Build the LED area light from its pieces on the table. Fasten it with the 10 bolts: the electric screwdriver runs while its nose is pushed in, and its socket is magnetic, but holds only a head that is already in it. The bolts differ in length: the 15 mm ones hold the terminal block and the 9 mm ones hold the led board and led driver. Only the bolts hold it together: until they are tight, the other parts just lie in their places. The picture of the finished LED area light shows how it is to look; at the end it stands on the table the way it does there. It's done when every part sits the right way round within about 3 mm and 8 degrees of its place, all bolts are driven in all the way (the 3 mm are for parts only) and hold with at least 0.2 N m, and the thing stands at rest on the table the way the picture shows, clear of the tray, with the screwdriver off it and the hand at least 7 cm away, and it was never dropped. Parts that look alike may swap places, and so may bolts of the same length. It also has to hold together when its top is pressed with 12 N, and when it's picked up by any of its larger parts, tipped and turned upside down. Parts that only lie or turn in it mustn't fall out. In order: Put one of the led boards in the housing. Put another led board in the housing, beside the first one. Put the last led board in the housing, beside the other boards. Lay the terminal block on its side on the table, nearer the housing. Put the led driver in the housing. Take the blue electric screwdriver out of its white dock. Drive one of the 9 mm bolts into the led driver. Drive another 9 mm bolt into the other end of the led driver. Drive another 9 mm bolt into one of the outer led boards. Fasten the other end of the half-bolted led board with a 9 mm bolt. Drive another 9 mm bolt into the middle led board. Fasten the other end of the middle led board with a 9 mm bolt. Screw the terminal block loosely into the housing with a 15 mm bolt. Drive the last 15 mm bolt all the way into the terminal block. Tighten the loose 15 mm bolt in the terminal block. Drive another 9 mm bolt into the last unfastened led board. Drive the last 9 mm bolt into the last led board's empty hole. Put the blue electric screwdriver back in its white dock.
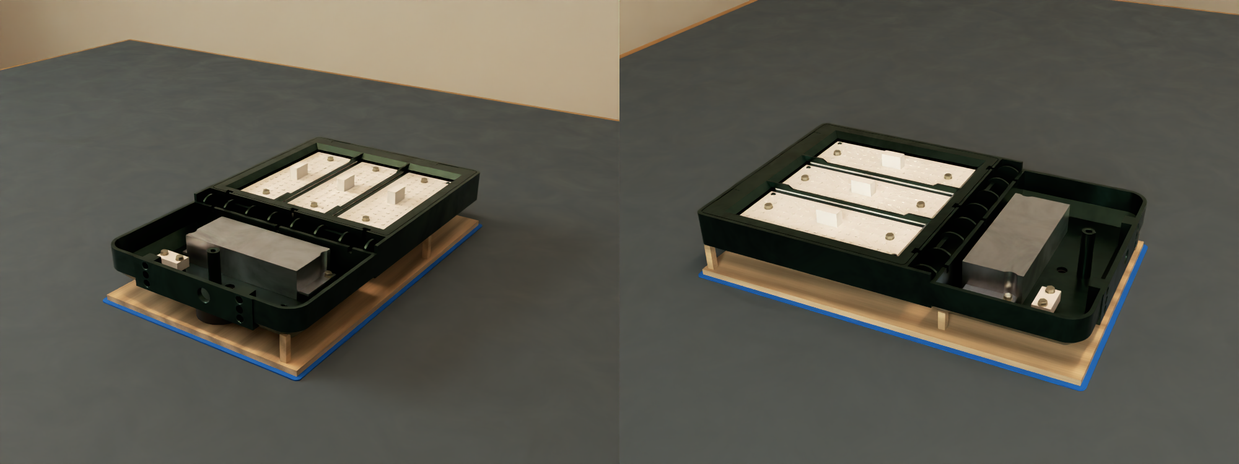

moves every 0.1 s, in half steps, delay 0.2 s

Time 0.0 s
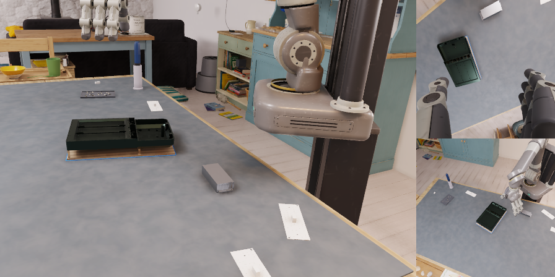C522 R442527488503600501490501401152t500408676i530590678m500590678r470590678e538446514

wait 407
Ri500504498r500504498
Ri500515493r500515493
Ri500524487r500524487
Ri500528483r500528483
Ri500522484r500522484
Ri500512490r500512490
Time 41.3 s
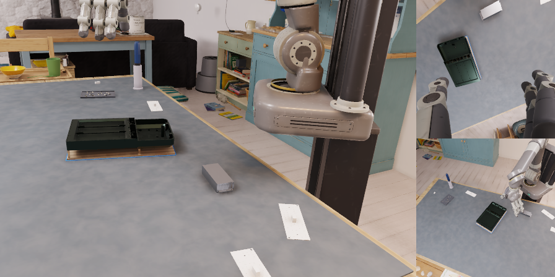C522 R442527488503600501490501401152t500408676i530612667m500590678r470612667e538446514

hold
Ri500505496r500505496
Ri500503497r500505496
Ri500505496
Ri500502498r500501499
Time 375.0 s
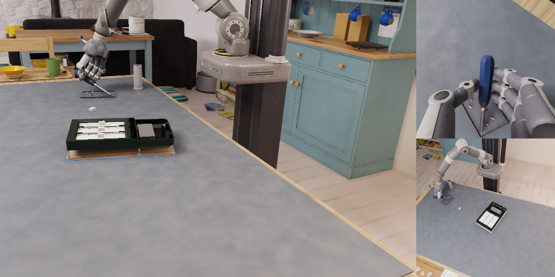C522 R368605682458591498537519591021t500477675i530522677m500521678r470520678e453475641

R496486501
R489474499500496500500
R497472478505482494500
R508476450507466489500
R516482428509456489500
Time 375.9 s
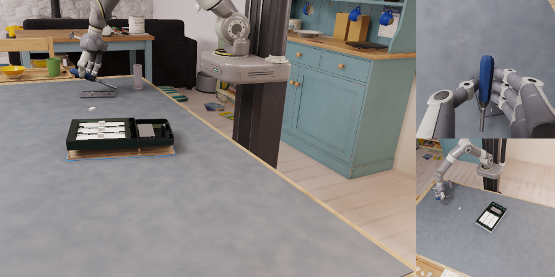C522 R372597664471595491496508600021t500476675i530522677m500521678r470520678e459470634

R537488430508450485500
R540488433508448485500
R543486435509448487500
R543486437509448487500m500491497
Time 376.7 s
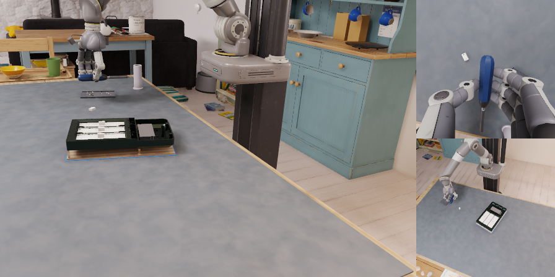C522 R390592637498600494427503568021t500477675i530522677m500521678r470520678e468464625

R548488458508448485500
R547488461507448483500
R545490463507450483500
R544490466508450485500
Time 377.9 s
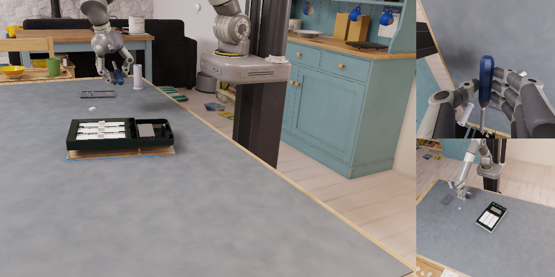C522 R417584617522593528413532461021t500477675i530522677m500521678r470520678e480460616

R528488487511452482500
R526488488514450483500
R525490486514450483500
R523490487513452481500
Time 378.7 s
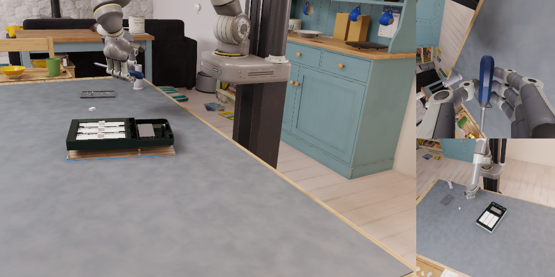C522 R427580611512580558474559424021t500477675i530522677m500521678r470520678e486459609

R510490484518452482500
R508488485518452482500
R509488481518454482500
R506490477519454482500
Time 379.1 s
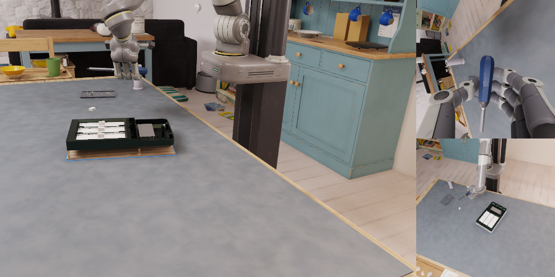C522 R429578607498571570510570429021t500477675i530522677m500521678r470520678e489460605

R503488476520454483500
R502488472523454485500
R501488470523454485500
R501490468523454485500
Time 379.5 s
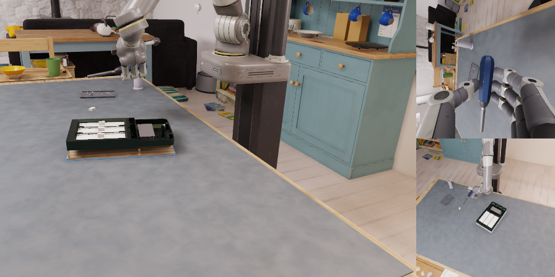C522 R430576601480561577542576450021t500477675i530522677m500521678r470520678e493461600

R503488468525454486500
R503488461525456486500
R503490455526456488500
R503490453528456489500
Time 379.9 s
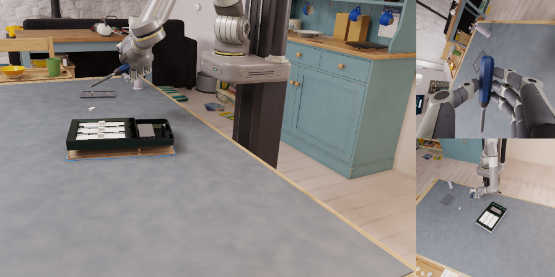C522 R431573593460550576563576484021t500477675i530522677m500521678r470520678e498462596

R504488453528456489500
R507488448528456489500
R510488443531456491500
R513488440532456495500
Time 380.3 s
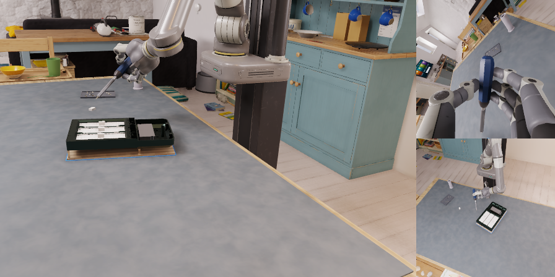C522 R432571582438539568569569523021t500477675i530522677m500521678r470520678e503463591

R514488437530458495500
R519488433530458497500
R525490430533458498500
R530490426534458500500
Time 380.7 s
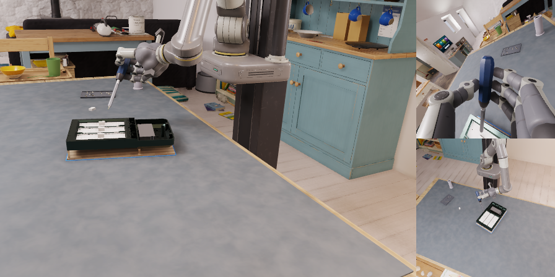C522 R435569568419527553558556559021t500477675i530522677m500521678r470520678e510465586

R534488427532458501500
R539488428532458503500m500490496
R544488424533458507500
R550490422534458508500
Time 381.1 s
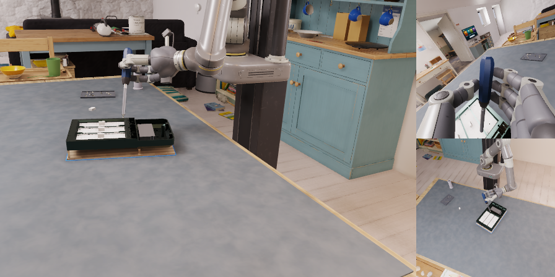C522 R443566552406516530533537587021t500477675i530522677m500521677r470520678e520467582

R554494425532458509500
R559498428530460510500
R561500427529462512500e542518485
R557506439524468511500
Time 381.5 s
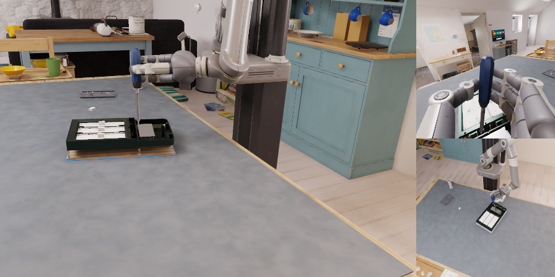C522 R455565535400505501502514599021t500477675i530522677m500521677r470520678e531470579

R547514454519476509500m500491497
R528518475512486505500
R510524491505494503500
R501524496
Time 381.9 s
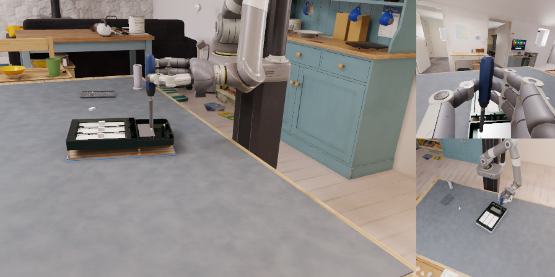C522 R465568525401500483483498599021t500477675i530522677m500521677r470520677e537474576

R501522498
R502512499
hold
hold
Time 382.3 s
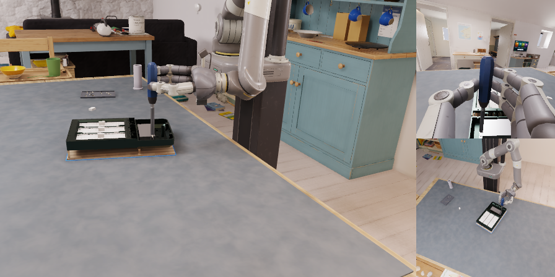C522 R465572524402499482482498598021t500477675i530522677m500521677r470520677e538478573

hold
hold
hold
hold
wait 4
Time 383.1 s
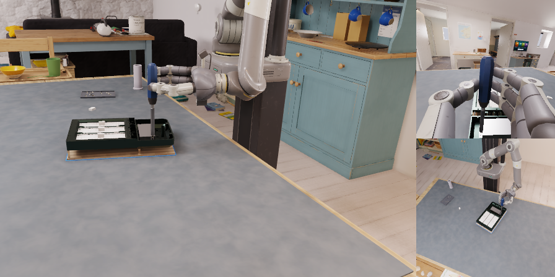C522 R465572524402499482482498598021t500477675i530522677m500521677r470520677e538478573

hold
hold
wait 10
Rr500490497
hold
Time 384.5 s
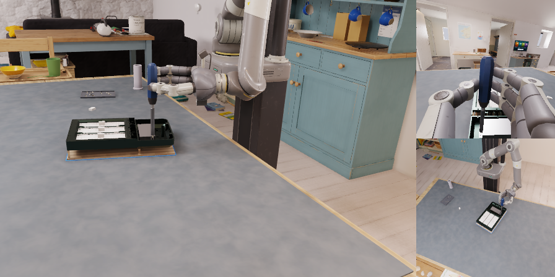C522 R465572524402499482482498598021t500477675i530522677m500521677r470520677e538478573

hold
hold
hold
hold
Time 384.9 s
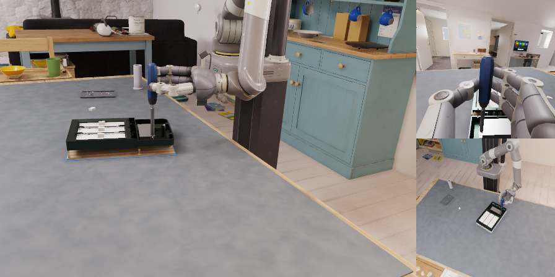C522 R465572524402499482482498598021t500477675i530522677m500521677r470520678e538478573

hold
hold
hold
hold
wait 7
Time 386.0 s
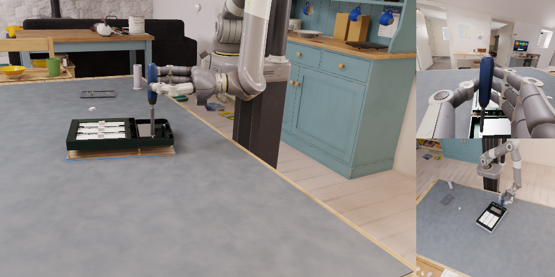C522 R465572524402499482482498598021t500477675i530522677m500521677r470520678e538478573

hold
hold
Ri500491497
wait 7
R499502498
R498504494500498500500
R498508494
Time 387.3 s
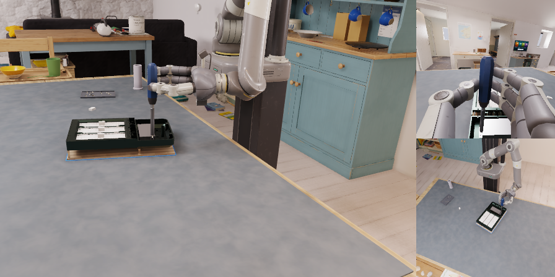C522 R465572524402499482482498598021t500477675i530522677m500521677r470520678e538478573

R499512498
R500514500
R501510502
R501506502
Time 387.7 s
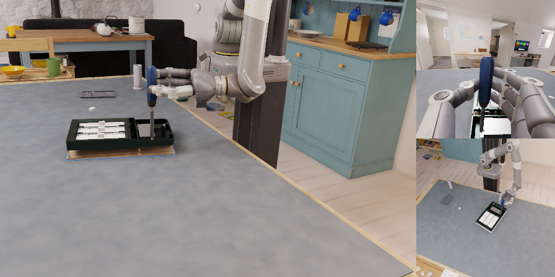C522 R465575523402499482482498598021t500477675i530522677m500521677r470520678e538480571

hold
hold
hold
hold
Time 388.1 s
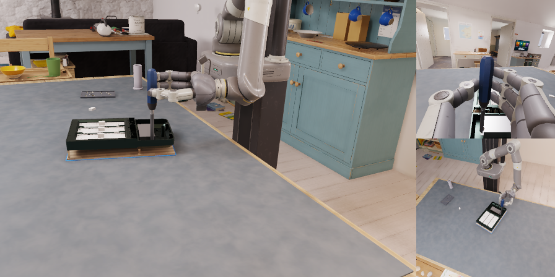C522 R465576523402499482482498598021t500477675i530522677m500521677r470520678e538481570

R501498502
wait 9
R501498502
R501496504
hold
hold
hold
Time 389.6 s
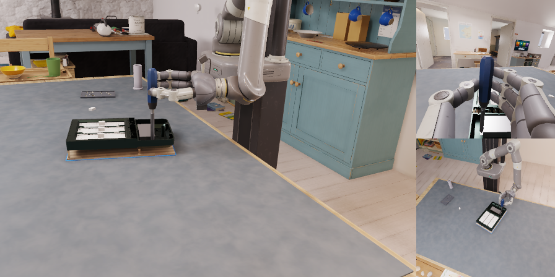C522 R465576523402499482482498598021t500477675i530522677m500521677r470520678e538480571

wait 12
R499502502
R497506503
R498506501
hold
hold
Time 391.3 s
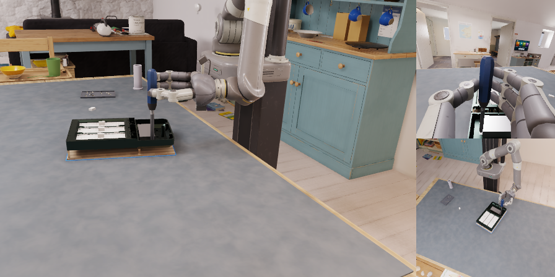C522 R465577524402499482482498598021t500477675i530522677m500521677r470520678e538481570

hold
R500498500
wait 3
R500500500
R500504500
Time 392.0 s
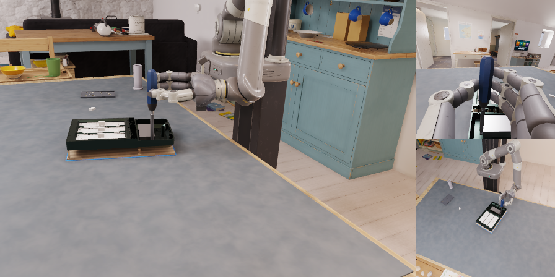C522 R465577524402499482482498598021t500477675i530522677m500521677r470520678e538481570

R500508500
R501508502
R501510502
hold
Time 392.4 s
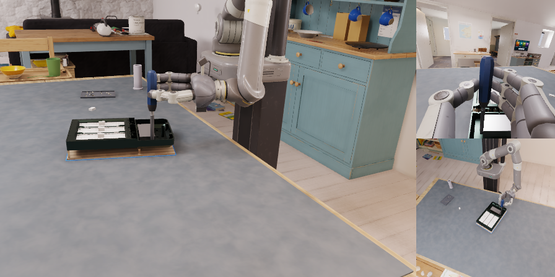C522 R465578524402499482482498598021t500477675i530522677m500521677r470520678e538482569

hold
R500506500
hold
R500508500
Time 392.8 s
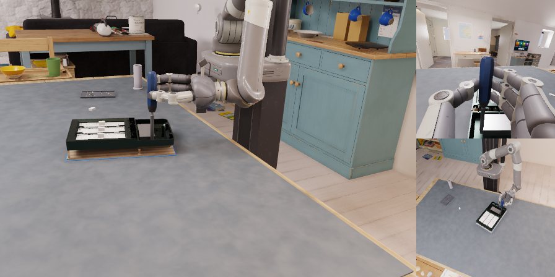C522 R465578524402499482482498598021t500477675i530522677m500521677r470520678e538483569

hold
hold
R500506500502500499500
R500508500
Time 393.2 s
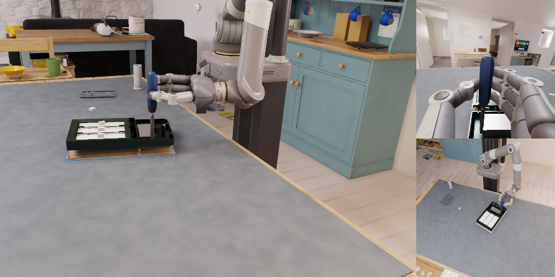C522 R465578524402499482482498598021t500477675i530522677m500521677r470520678e539483569

hold
hold
hold
R500508500
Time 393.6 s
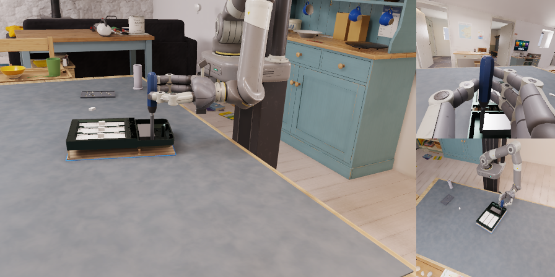C522 R465579524402499482482498598021t500477675i530522677m500521677r470520678e539483569

hold
hold
R500508500
hold
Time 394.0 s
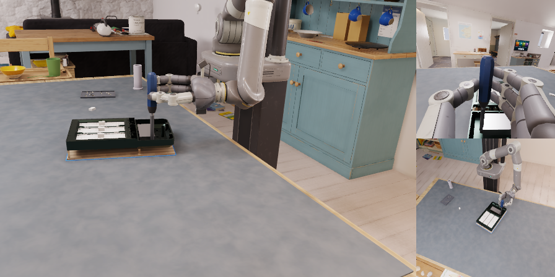C522 R465579524402499482482498598021t500477675i530522677m500521677r470520678e539483569

hold
R502508499
hold
R500508500
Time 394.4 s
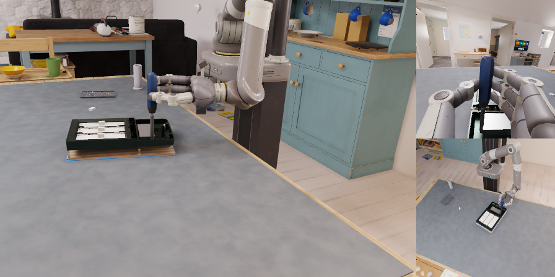C522 R465579524402499482482498598021t500477675i530522677m500521677r470520678e539484569

hold
R500508500
Ri500490497
hold
